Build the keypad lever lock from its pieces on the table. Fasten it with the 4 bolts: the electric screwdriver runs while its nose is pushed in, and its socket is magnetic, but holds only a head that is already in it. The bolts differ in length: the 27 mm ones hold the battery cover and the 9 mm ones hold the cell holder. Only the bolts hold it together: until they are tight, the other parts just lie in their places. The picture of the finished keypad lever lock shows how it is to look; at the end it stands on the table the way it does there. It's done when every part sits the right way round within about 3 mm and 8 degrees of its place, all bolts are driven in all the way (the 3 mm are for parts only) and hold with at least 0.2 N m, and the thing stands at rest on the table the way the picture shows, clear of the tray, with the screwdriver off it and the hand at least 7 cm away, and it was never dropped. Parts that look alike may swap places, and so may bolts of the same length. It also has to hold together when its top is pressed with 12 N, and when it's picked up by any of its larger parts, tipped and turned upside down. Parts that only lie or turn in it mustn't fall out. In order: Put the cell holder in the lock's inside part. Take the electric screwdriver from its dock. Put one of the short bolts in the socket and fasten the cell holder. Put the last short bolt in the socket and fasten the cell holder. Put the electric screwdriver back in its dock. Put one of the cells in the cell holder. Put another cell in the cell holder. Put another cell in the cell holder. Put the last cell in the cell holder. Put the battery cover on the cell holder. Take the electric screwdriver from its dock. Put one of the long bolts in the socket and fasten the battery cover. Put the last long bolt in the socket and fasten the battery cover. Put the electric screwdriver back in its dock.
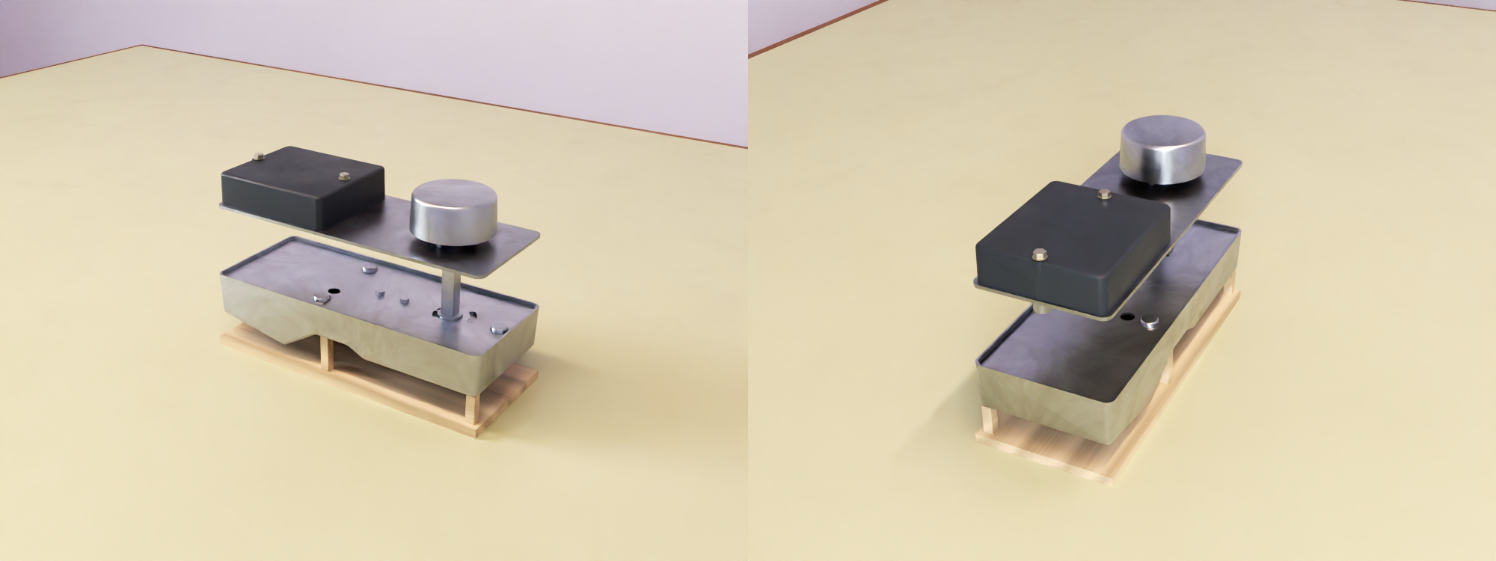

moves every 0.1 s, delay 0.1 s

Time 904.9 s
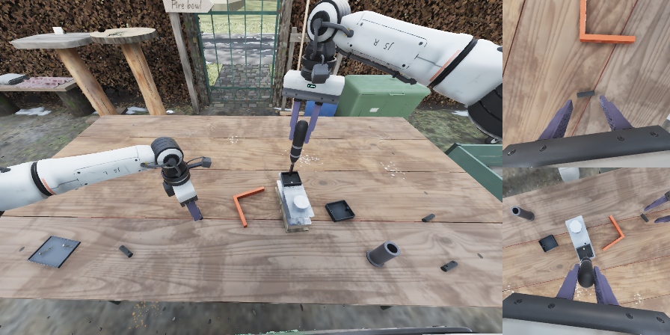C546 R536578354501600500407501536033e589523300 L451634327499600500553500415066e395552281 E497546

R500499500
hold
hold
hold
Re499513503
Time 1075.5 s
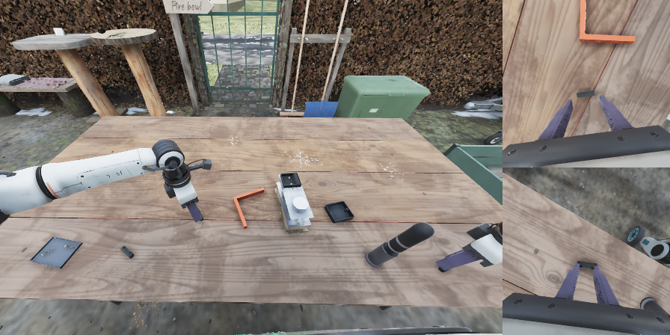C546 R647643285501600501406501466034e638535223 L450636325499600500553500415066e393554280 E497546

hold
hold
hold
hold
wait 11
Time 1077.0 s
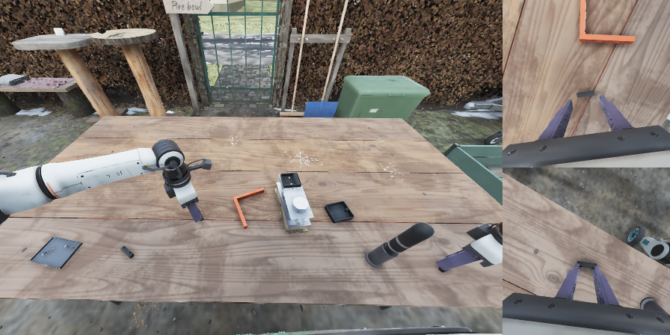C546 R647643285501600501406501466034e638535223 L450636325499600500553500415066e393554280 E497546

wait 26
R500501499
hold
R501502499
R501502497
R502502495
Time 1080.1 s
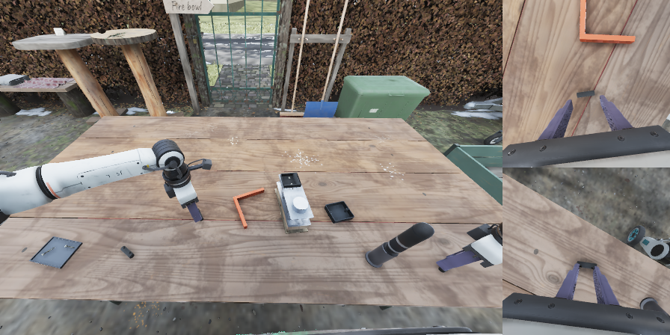C546 R647643284501600501406501466034e638535222 L450636325499600500553500415066e393554280 E497546

R502502493
R503502492
R503502491
R503502490
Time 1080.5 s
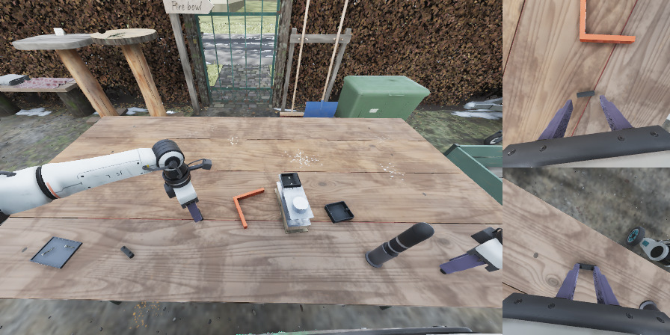C546 R648643281501600501406501466034e638534220 L450636325499600500553500415066e393554280 E497546

R503502491
R503502491
R503502492
R502501495
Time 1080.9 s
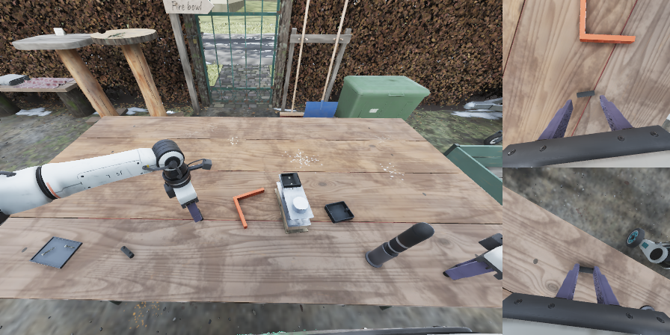C546 R649643278501600501406501466034e638533217 L450636325499600500553500415066e393554280 E497546

R501501497
hold
hold
hold
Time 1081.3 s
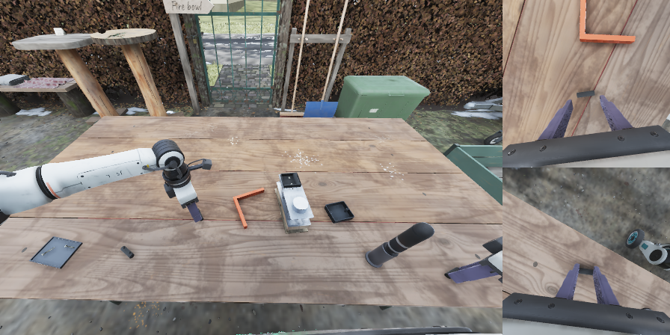C546 R650643277501600501406501466034e638533217 L450636325499600500553500415066e393554280 E497546

hold
Re500482515
Le500500500
Re500495507
hold
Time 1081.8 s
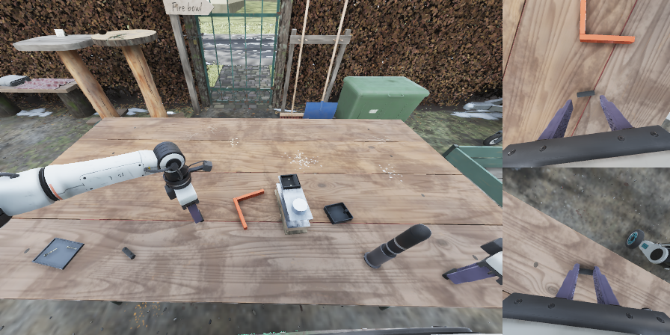C546 R650645275501600501406501466034e638531219 L450638324499600499553500415066e394556279 E497546

hold
hold
hold
hold
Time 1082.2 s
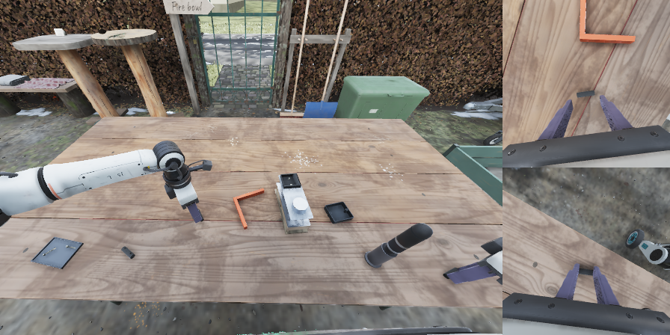C546 R650644277501600501406501466034e638530220 L450637325499600500553500415066e393554280 E497546

hold
hold
hold
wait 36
R501499500500500500532
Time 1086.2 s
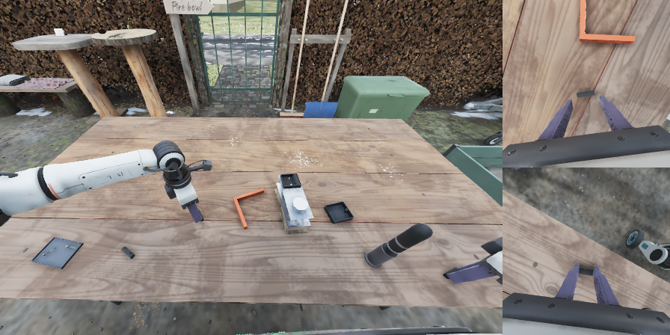C546 R650644277501600501406501466034e638530220 L450637325499600500553500415066e393554280 E497546

R502496497
R503493493
R503493491
R503494492
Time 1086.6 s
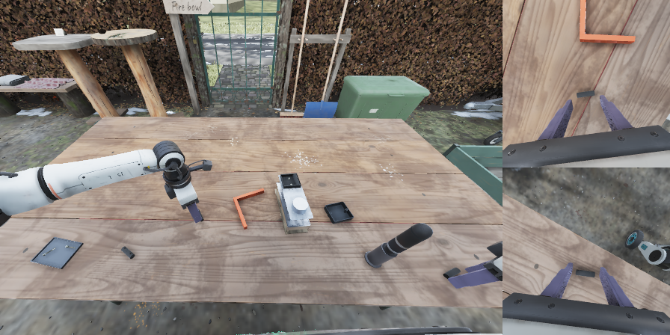C546 R651641273501600501406501466066e637528217 L450637325499600500553500415066e393554280 E497546

R502496495
hold
hold
hold
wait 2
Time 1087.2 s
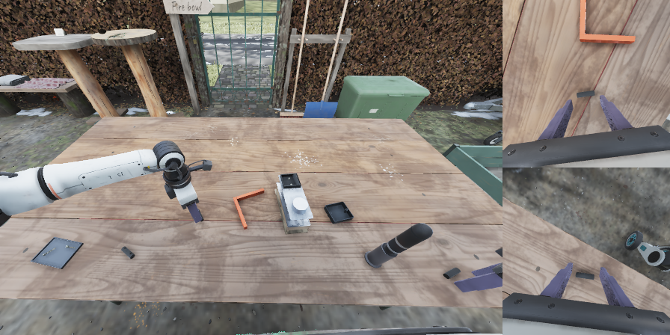C546 R651641272501600501406501466066e637527216 L450637325499600500553500415066e393554280 E497546

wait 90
R500501501498500499500
R499501504495500498500
R497502508490500496500
R495503513484500494500
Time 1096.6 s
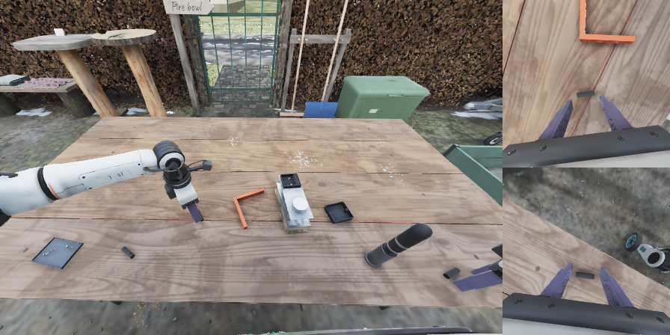C546 R650641274504600493406501466066e638530221 L450637325499600500553500415066e393554280 E497546

R495504514483500494494
R497506510487500495500
R499507504493500497500
R500507501497500499504
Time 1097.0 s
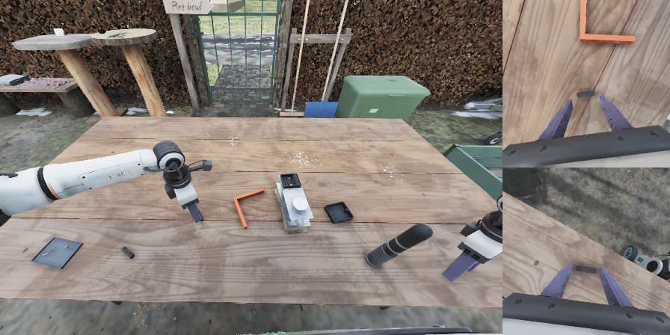C546 R649643279511596474406501465060e638539234 L450637325499600500553500415066e393554279 E497546

R500506500
hold
R500501500500500500485
hold
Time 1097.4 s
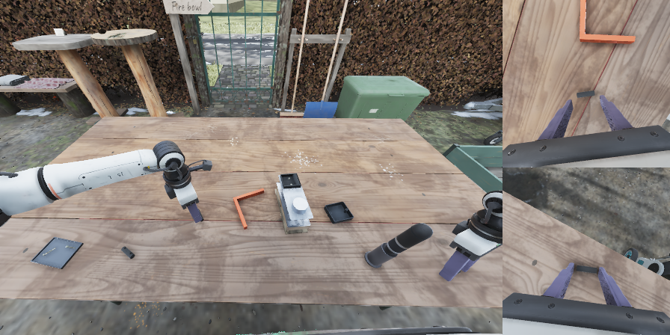C546 R649645279511596473406501465060e638540236 L450637325499600500553500415066e393554280 E497546

hold
hold
hold
hold
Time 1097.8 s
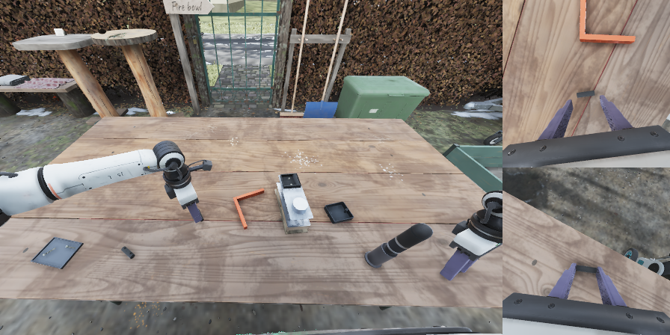C546 R649645279511596473406501465049e638540236 L450637325499600500553500415066e393554280 E497546

hold
R500500500501500500494
hold
hold
hold
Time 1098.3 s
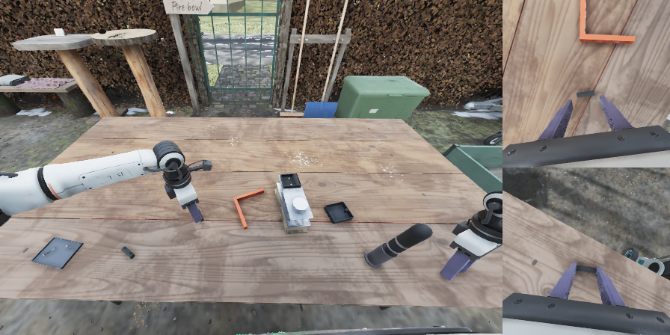C546 R649645279511596473406501465048e638540235 L450637325499600500553500415066e393554280 E497546

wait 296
R500498500
R500494500
R499488500500499500500
R498482501500497500500
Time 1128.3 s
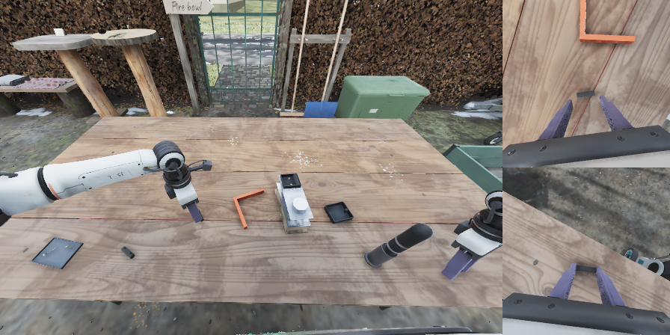C546 R649641279511596474407501464048e638538234 L450637325499600500553500415066e393554280 E497546

R496474503500491500500
R494468505500485500500
R488463510501478501500
R482462514501472501500
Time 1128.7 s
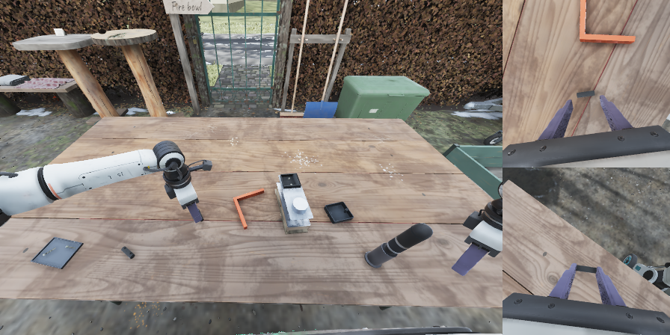C546 R645626282518596480420502440048e638534229 L450637325499600500553500415066e393554280 E497546

R477467517502469501500
R472474519502467501500
R470478519502465501500
R469482520501465502500
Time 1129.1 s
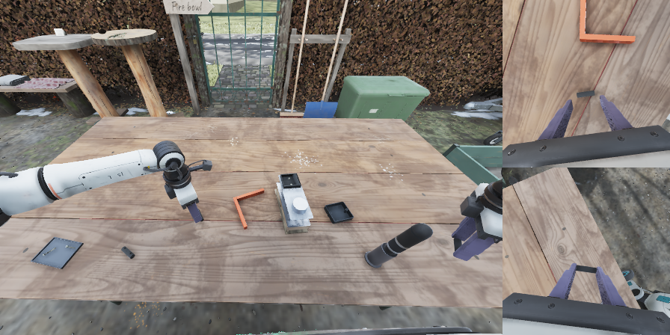C546 R633615290524597494461504408048e638532226 L450637325499600500553500415066e393554280 E497546

R469485521501465503500
R469486523501465503500
R470487522501465503500
R471489521501465503500
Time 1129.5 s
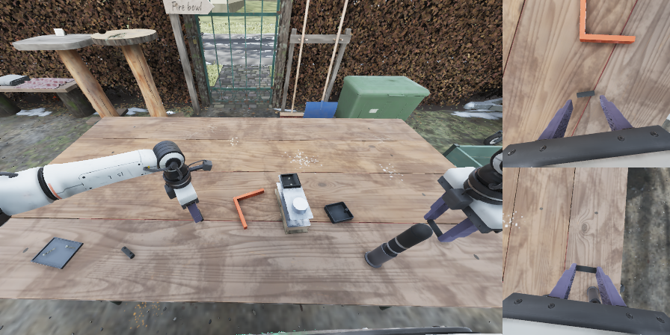C546 R622609299520598505508504400048e638534229 L450637325499600500553500415066e393554280 E497546

R471491519501466503500
R471493518500466503500
R471493518500465503500
R471493518500465503500
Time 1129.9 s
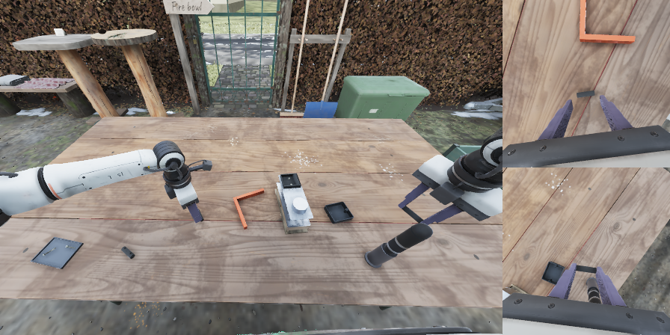C546 R608605309509598515563506423048e638536234 L450637325499600500553500415066e393554280 E497546

R471494516499465503500
R470494516499465502500
R470495516499465502500e496505521
R471496516499465502500
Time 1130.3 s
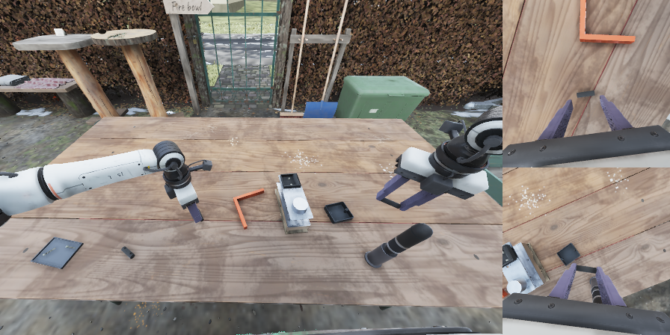C546 R596602317498599515594507467048e636539243 L450637325499600500553500415066e393554280 E497546

R471497516499465502500
R471498516498465502500e490508530
R470497517498465501500
R470497518498465500500
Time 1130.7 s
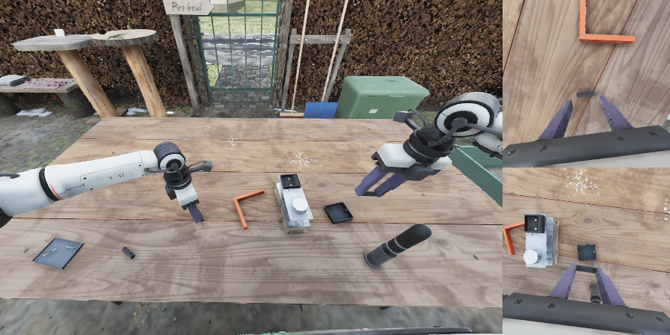C546 R583602324489599508598509520048e632543255 L450637324499600500553500415066e394555279 E497546

R469497517498465500500
R469497516498465500500
R469499516498465500500
R469501517498465499500e472501536
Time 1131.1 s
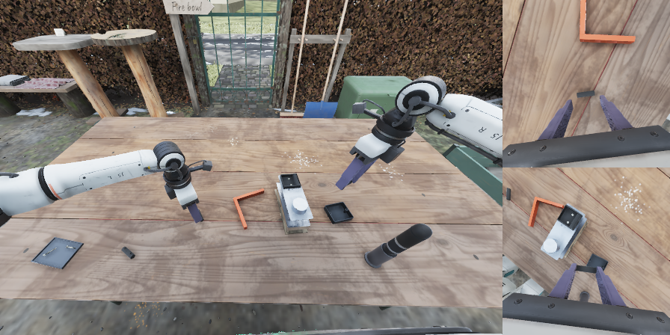C546 R568601333488599497573511567048e622546273 L450637325499600500553500415066e393554280 E497546

R467502519498465499500
R466503520499465499500
R464506521499466498500
R464508521499467498500
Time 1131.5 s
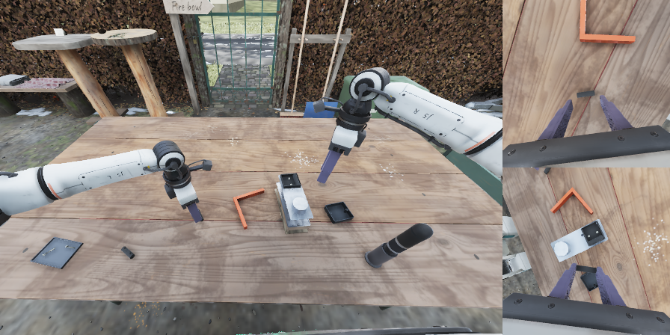C546 R554602341493599489535513593048e605546289 L450637325499600500553500415066e393554280 E497546

R466512520500469498500
R471517518500473499500
R479519514501481499500
R487520509501488499500
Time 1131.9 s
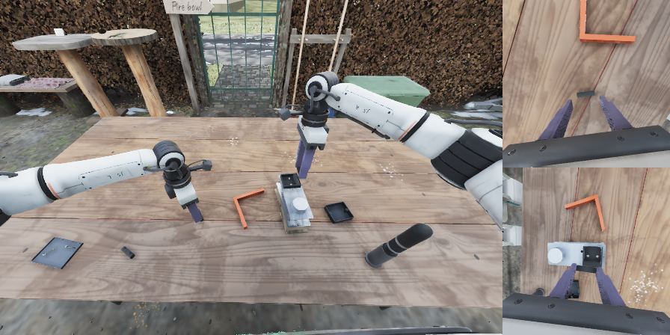C546 R540609349501599486496514599048e588547298 L450637325499600500553500415066e393554280 E497546

R493516504501494500500
R498512501
R499508500
R500504500500500500500
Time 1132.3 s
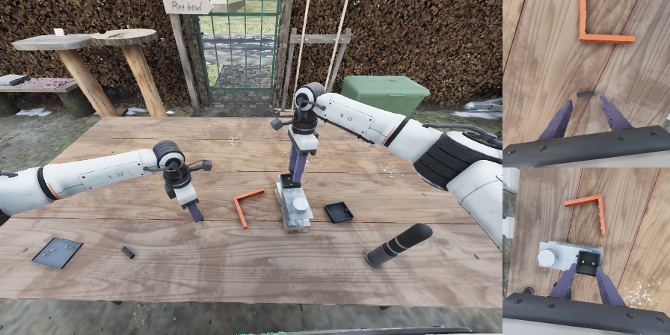C546 R538615350501599487490513599048e586549299 L450637325499600500553500415066e393554280 E497546

R500501500
hold
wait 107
R500500500499499500500
R500501501
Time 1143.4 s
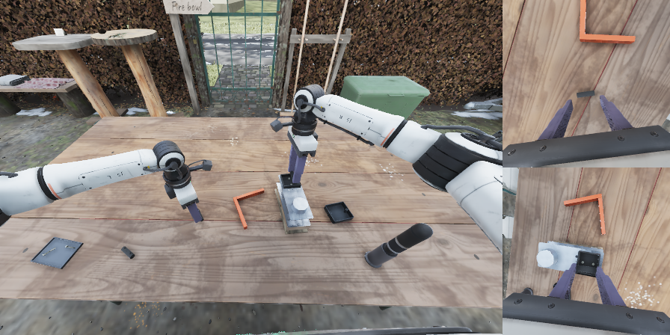C546 R538615350502599486489514598048e585549299 L450637325499600500553500415066e393554280 E497546

R501503501
R502504501499500500500
R502505501
R500504501
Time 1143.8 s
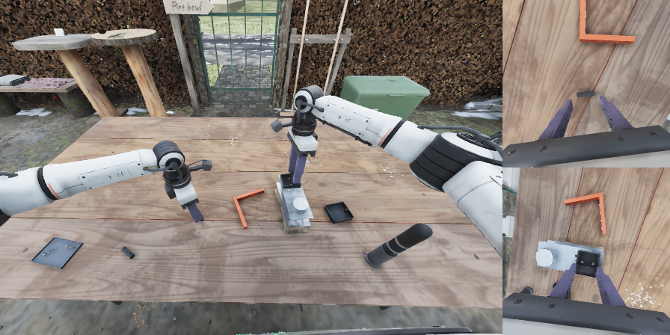C546 R539617351502599485489515598048e584550299 L450637325499600500553500415066e393554280 E497546

R500503501501500500500
R501503500504500500500
R501503500506500500500
R500502500506500501500
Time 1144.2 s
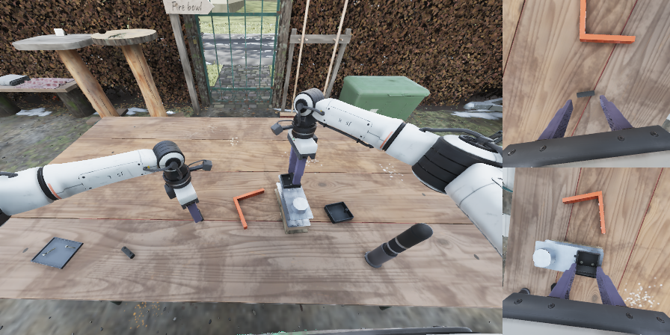C546 R539618351502600492489508599048e587550298 L450637325499600500553500415066e393554280 E497546

R499502500506500501500
R499502500505500501500
R499502501503500501500
R499503500
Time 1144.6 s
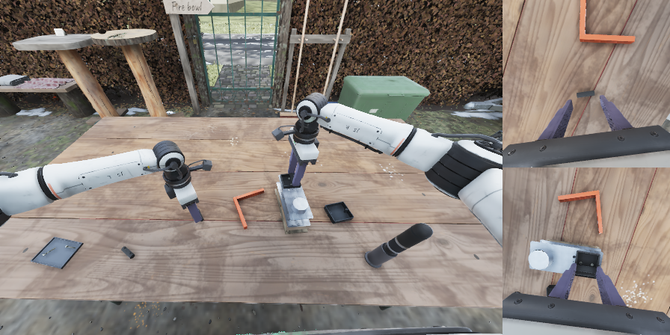C546 R539619351500600498489502599048e591551296 L450637325499600500553500415066e393554280 E497546

R500504500501500500500
R500504500
hold
hold
